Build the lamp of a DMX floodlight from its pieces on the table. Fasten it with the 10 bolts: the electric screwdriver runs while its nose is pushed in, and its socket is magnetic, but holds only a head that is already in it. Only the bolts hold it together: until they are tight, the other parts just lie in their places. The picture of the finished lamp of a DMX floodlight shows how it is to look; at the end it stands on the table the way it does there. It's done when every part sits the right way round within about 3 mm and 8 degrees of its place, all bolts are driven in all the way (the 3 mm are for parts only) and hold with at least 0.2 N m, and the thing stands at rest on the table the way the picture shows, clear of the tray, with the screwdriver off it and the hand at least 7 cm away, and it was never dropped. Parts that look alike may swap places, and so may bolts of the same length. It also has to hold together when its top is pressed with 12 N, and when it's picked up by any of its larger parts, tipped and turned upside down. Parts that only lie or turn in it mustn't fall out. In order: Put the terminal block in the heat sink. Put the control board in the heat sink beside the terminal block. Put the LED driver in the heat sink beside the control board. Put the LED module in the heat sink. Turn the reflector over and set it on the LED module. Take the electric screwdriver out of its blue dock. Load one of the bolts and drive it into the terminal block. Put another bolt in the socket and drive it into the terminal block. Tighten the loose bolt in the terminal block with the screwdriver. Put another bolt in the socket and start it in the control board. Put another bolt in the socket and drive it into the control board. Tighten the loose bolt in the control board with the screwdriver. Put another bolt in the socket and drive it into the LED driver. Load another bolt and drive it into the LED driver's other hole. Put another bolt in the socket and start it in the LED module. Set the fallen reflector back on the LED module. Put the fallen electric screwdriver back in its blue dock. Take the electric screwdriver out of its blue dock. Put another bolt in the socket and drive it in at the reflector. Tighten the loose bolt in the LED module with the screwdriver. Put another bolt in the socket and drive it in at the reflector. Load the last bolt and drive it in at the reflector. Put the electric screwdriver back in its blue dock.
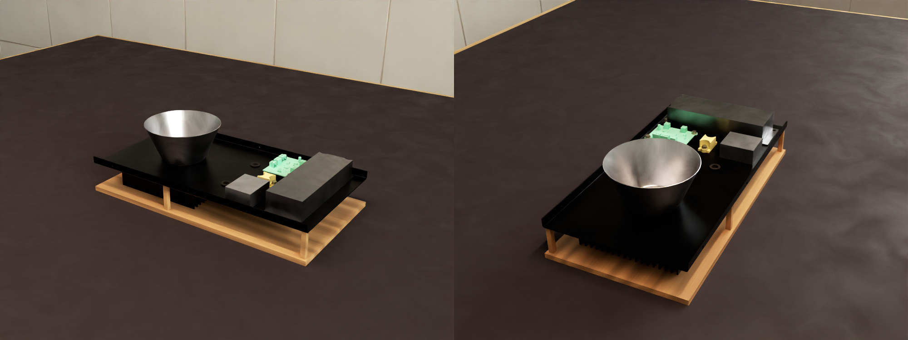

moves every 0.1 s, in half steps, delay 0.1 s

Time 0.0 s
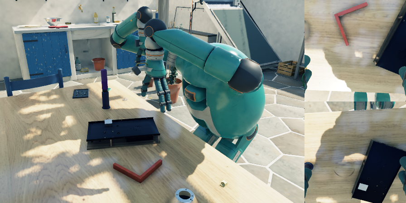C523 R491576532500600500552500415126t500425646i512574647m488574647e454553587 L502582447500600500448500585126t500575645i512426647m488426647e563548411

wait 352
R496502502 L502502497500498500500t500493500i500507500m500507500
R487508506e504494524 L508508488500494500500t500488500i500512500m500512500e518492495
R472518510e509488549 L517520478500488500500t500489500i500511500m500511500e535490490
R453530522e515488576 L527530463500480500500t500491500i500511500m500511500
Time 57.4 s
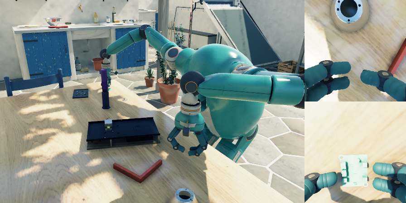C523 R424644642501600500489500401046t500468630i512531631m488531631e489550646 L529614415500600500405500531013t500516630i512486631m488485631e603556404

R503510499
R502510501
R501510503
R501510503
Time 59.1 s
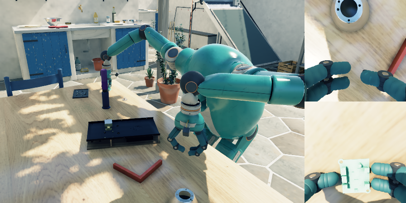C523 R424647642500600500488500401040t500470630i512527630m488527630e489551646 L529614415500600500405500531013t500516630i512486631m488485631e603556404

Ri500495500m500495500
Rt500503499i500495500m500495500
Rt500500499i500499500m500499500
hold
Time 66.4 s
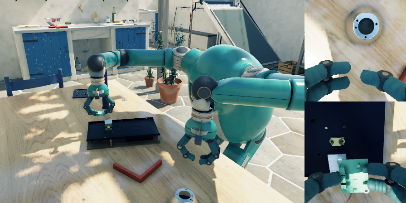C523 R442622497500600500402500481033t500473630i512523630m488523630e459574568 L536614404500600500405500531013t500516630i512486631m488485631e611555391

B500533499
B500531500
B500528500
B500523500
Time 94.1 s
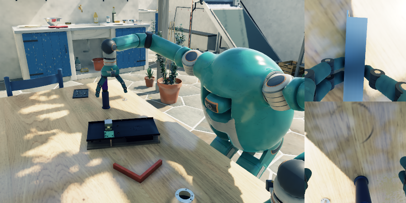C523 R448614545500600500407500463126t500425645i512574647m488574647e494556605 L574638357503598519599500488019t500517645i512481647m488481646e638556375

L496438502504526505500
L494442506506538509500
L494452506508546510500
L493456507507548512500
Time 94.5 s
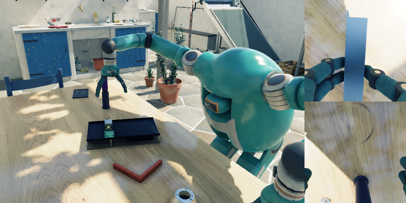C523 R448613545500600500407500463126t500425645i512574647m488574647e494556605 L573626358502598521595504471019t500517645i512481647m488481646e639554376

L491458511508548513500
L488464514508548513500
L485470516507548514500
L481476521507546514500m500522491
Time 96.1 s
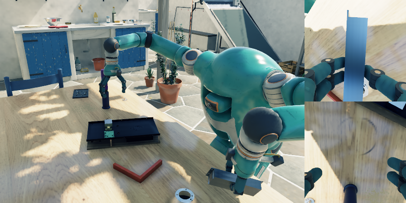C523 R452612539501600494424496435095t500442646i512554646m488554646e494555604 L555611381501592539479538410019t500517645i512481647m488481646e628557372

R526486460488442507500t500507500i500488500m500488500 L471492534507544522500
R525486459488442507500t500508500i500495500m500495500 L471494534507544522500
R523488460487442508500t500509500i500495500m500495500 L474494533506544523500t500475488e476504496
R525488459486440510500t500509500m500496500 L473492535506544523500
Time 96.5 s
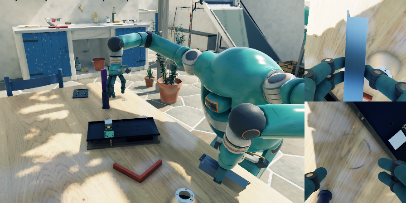C523 R457609530501599486460487409074t500450646i512541647m488542647e493555604 L548610388500590544445537425019t500517645i512481647m488481646e623560371

R525488461488442511500t500509500 L471492534506544523500
R526488460490442512500t500502500i500495500m500495500 L471494534506544523500
R525486459488442514500t500512499i500488499m500488499 L471492534508542524500
R525486459487442516500t500518496i500485497m500484497 L473492535507542526500
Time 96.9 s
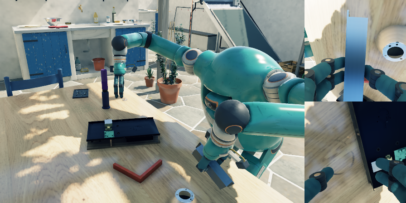C523 R463606521501597477503477403061t500459646i512537647m488538647e492556603 L542609395500588548418527450019t500517645i512481647m488481646e617562370

R525488459487442516500t500501500i500503500m500503500 L473494535507542526500
R525488459487444516500 L471494534507542526500e469508499
R525488459488444518500 L471494534507542526500
R525488461489444521500 L471494534507542526500
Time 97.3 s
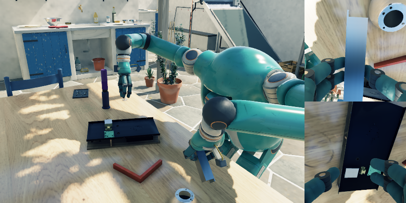C523 R468604513501595470541472413045t500468645i512530646m488530646e490558601 L537608402499586552404514475019t500517645i512481647m488481646e611564370

R525488461489444521500 L471492534506540528500
R526488460487446523500 L471494534506540528500
R526488460487446523500 L471494534506540528500
R525488459486446525500e488508485 L472494536506540528500
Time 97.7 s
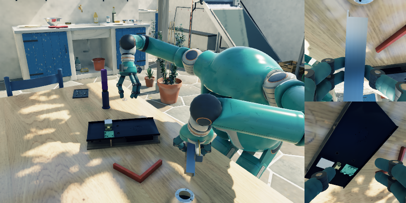C523 R473601505501592462576475441058t500462646i512537646m488537646e488560599 L531607409499583555400495506019t500517645i512481647m488481646e604568370

R525488459488446526500 L472492536506540530500
R526488460488448526500 L470492535506540530500
R526488460487448527500 L471494534506540530500
R525488459488448530500 L471494534506540530500
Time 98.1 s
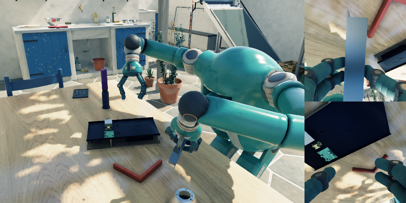C523 R479598494501588453598489483058t500462646i512537646m488537646e484563595 L523606418499580559412471538019t500517645i512481647m488481646e597572371

R525486459488448530500 L473494535506538530500e467512507
R526486460488450530500e485510476 L473492535506538530500
R528486461488452533500 L473492535505538532500
R526484460487452535500 L471490534506536535500
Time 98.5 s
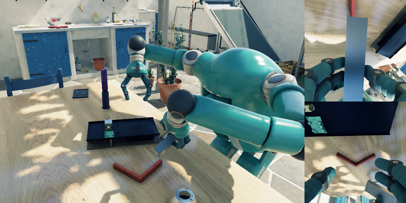C523 R485595486502584446597511521058t500462646i512537646m488537646e481567589 L517605425500578563436451559019t500517645i512481647m488481646e589575373

R525490459487452535500 L473498535507536533500
R523488460487452535500 L471494534507536533500
R526488460488452537500 L471494534507538533500
R526488460488454537500 L474492533505536532500
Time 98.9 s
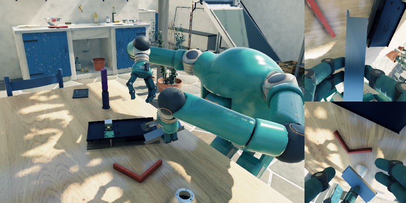C523 R490592477502579438578538551058t500462646i512537646m488537646e477570583 L511604433498574567468436570019t500517645i512481647m488481646e582579376

R525490459488456537500 L475492531505534532500
R525492454488458540500 L477494528505530529500
R526500450488460540500 L480496523505524525500
R522516440490466534500e486520448 L484496518503518521500
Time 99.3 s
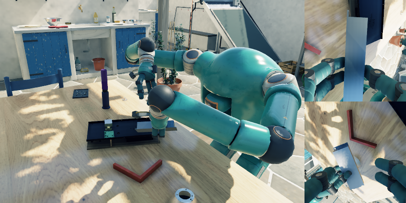C523 R496590467502573432543561567058t500462646i512537646m488537646e474573574 L505603439499572570502430572019t500517645i512481647m488481646e575583379

R515526440492474523500 L488496514502514516500
R508526455495486511500 L495496508
R502522475498496503500
R502510489
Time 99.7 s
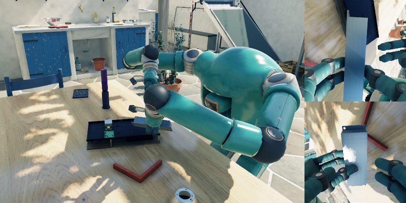C523 R499594456503570428518570569058t500462646i512537646m488537646e472577564 L503602442498570571518430569019t500517645i512481647m488481646e572584381

R501502498
hold
Li500523490
hold
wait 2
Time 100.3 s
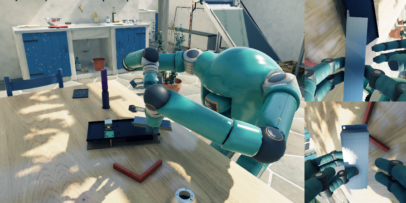C523 R499595454502569428518571569058t500462646i512537646m488537646e472579562 L503602442498570571517430570019t500517645i512481647m488481646e572584381

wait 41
Lt500476488
R501506496
R502514487
R501522479
R502524475
R501524477498502499500
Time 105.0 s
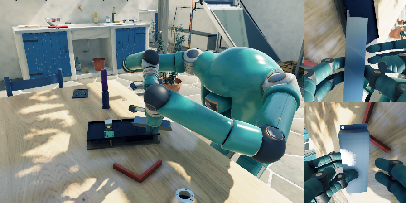C523 R500598452502569428517571569058t500462646i512537646m488537646e472580560 L503602442498570571517430570019t500517645i512481647m488481646e572584381

R500520481
R502512487
hold
hold
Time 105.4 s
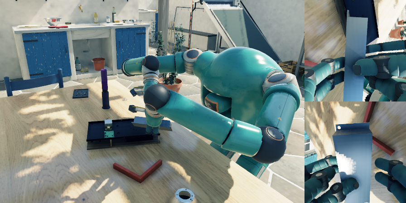C523 R500602448502569428518571568058t500462646i512537646m488537646e472584556 L503602442498570571517430570019t500517645i512481647m488481646e572584381

Rt500501500i500499500m500499500
Rt500505500i500495500m500495500
hold
Rt500505500i500495500m500495500
Rt500505500i500495500m500495500
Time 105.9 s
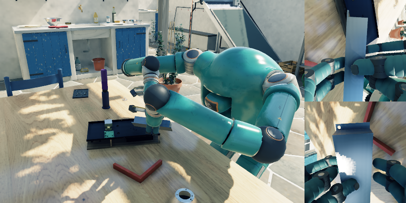C523 R500602448502569428518571568051t500466646i512533646m488534646e472584556 L503602442498570571517430570019t500517645i512481647m488481646e572584381

Rt500505500i500495500m500495500
Rt500505500i500495500m500495500
Rt500506500i500495500m500495500
Rt500507498i500496499m500496499
Rt500517495i500488497m500488497
Rt500526490i500480494m500480494
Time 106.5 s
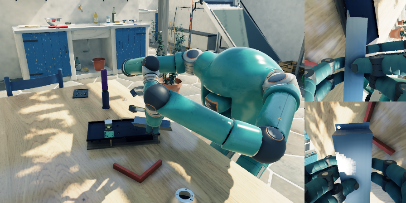C523 R500602448502569428518571568041t500471646i512529647m488529647e472584556 L503602442498570571517430570019t500517645i512481647m488481646e572584381

Rt500528489i500478493m500478493
Rt500528489i500477493m500477493
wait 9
L500500500t500485494i500514495m500514495
Lt500497499i500503499m500503499
Lt500501500i500499500m500499500
Lt500502500i500498500m500498500
Lt500503500i500497500m500497500
Lt500507500i500494500m500494500
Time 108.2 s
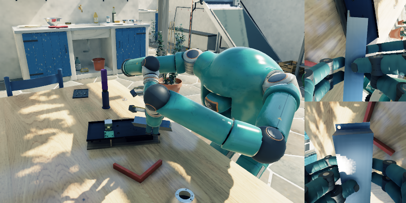C523 R500603448502569428518571568038t500472645i512528646m488528646e472584556 L503602442498570571517430569025t500520645i512479647m488478647e572584381

Lt500507500m500494500
L500500500m500496500
Li500499500m500499500
hold
L499498497
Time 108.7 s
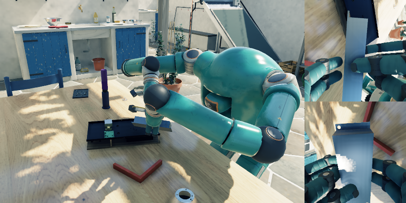C523 R500603448502569428518571568038t500473645i512528646m488528646e472584556 L502602442498570571517430569037t500527645i512473647m488473647e572584381

L499490490
L500478478
L500466467
L501462462
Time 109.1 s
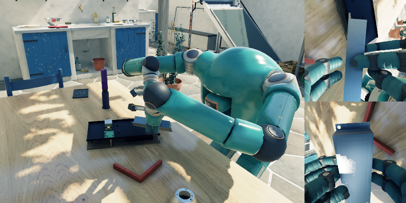C523 R500603448502569428518571568038t500473645i512528646m488528646e472584556 L502600440498570571517430569037t500527645i512473647m488473647e572583381

L502470468
L501480479500502500500
hold
hold
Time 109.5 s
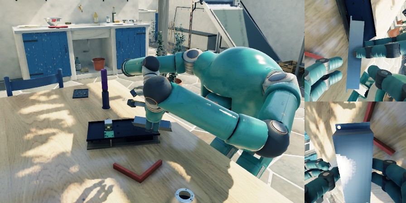C523 R500603447502569428518571568038t500473645i512528646m488528646e472584556 L503593433499570571518430569037t500527645i512473647m488473647e573579380

L500500500
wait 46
R494502506502502497500 L507502493497498501500
R482504512504506493500 L516506482491498499500
R466508523509514487500 L532514466483496496500
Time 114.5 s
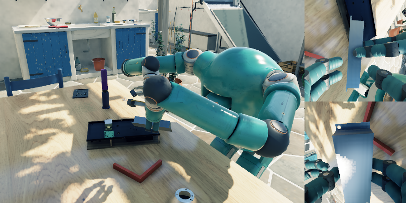C523 R499603448502569428519570568038t500473645i512528646m488528646e472584556 L503593433498571571518431570037t500527645i512473647m488473647e573579380

R450514532516520479500 L546522451477494495500
R438520541519526474500 L558526437471494493500
R430520545519530474500t500527490 L565526430468492494500
R429522547519532474500 L567528427466492494500
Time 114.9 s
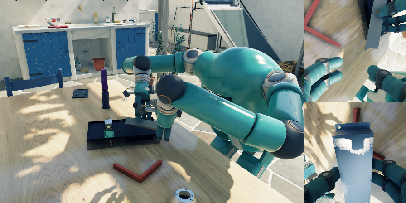C523 R489606454503576435538559571038t500473645i512528646m488528646e472582562 L512598423498581558512442581037t500527645i512473647m488473647e582576376

R430524545521532475500 L567528427466492494500
R428524544523534476500 L566530424466490494500
R429524547521536478500 L566530424466490494500
R429522547521536478500 L566530424467490495500
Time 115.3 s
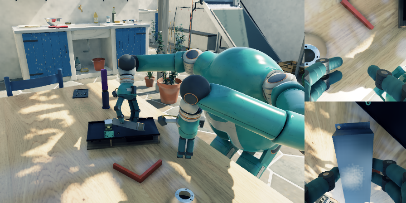C523 R474612464503585447564539567038t500473645i512528646m488528646e473581567 L527604406498593536504464593037t500527645i512473647m488473647e597572371

R429522547520536480500 L566528428466490497500
R430520545521536483500 L564526432468490498500
R429522547523538484500 L558526437471492498500
R429522547521538485500 L543520452478494497500
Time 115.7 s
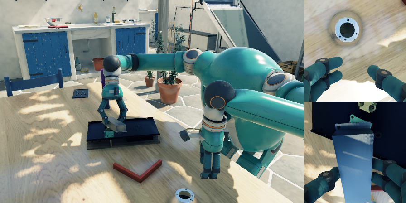C523 R459617474504592460584518551038t500473645i512528646m488528646e473580569 L541611390499599512496488599037t500527645i512473647m488473647e614567369

R429524547520538487500 L530514469485496497500
R434526543519534489500e495490485 L514506485
R443528537518530490500 L506502494497498501500e506490502
R464528522512520496500e496504488
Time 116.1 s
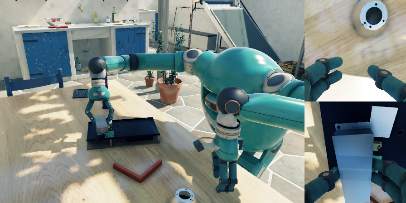C523 R445622483505596472595504530038t500472645i512528646m488528646e472579566 L548614383500600501493499600037t500527645i512473647m488473647e621565370

R485526509506510499500 L500500500e500496500
R498524503e500514500
Rm500477492 Le499490502
hold
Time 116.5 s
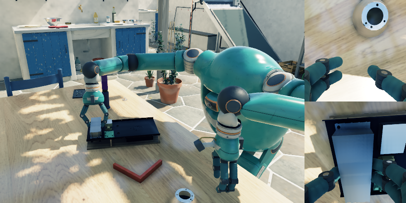C523 R439628487506598479598498518038t500472645i512528646m488528646e472578564 L548613382500600500492500600037t500527645i512473647m488473647e621564370

hold
hold
hold
hold
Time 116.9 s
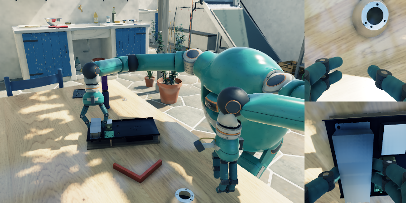C523 R438629487505598479598498518038t500472645i512528646m488528646e472579564 L548614382500600500492500600037t500527645i512473647m488473647e621564370

hold
hold
hold
hold
hold
hold
hold
hold
hold
hold
hold
hold
Ri500477492
hold
hold
hold
Ri500477493
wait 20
R500502500497500501500
R500506500494500501500
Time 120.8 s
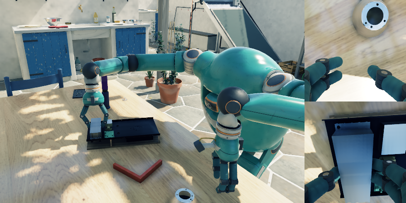C523 R438629487505598479598499518038t500472645i512528646m488528646e472579564 L548614382500600500492500600037t500527645i512473647m488473647e621564370

R501508503
R501506503
hold
R500500500
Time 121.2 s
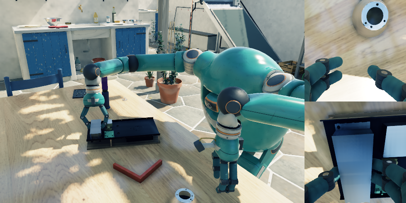C523 R438631487505597477598500519038t500472645i512528646m488528646e472580565 L548614382500600500492500600037t500527645i512473647m488473647e621564370

hold
Rm500478493
hold
hold
hold
hold
hold
hold
hold
hold
hold
hold
hold
hold
hold
hold
hold
hold
hold
hold
hold
hold
hold
hold
hold
hold
hold
hold
hold
Ri500478493
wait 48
Rt500525491
hold
hold
hold
hold
hold
hold
hold
hold
hold
hold
hold
hold
hold
hold
hold
Rt500514496i500488497m500488497
Rt500501500i500499500m500499500
Rt500499500i500501500m500501500
Rt500498500i500502500m500502500
Rt500497500i500503500m500503500
Rt500493500i500506500m500506500
Ri500506500m500506500
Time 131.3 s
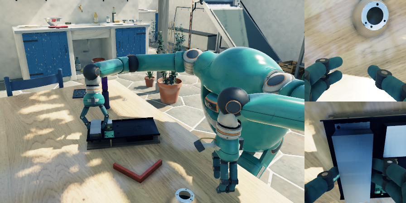C523 R438631487505597477598499518042t500470646i512529646m488529646e472580565 L548614382500600500492500600037t500527645i512473647m488473647e621564370

Rm500504500
hold
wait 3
R500496500
R500486500
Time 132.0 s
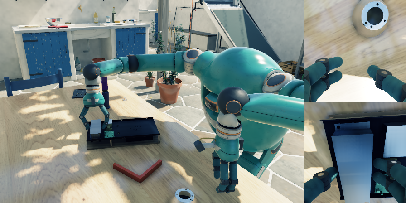C523 R438631487505597477598499519052t500465645i512534646m488534646e472580565 L548614382500600500492500600037t500527645i512473647m488473647e621564370

R500472500
R500456500
R500452500
R500462500
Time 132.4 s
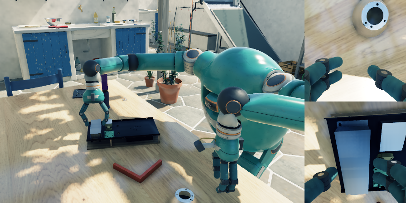C523 R439627487505597477598499519052t500465645i512534646m488534646e472578565 L548614382500600500492500600037t500527645i512473647m488473647e621564370

R500480500
R500490500
hold
hold
